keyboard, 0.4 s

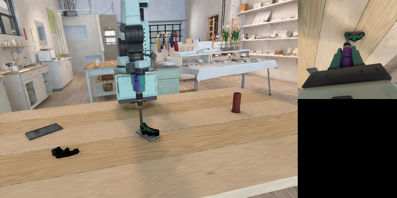R -54 184 762, 1 100 1, 72 0 -69, 30. Camera 392, -2 29 96, 100 6 0

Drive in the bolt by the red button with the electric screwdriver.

> f4 x10
